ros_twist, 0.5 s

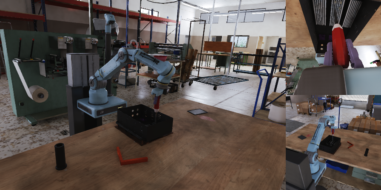R 674 28 226, -20 -5 -98, 25 -97 0, 27. Base. Camera 1338 -778 559, -67 69 -28, 70 71 4

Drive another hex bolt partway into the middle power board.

twist: {linear: {x: -0.150, y: -0.014, z: -0.003}, angular: {x: 0.00, y: 0.00, z: 0.00}}
gripper: {position: 0.000}
cmd_vel: {linear: {x: 0.000, y: 0.000}, angular: {z: 0.000}}
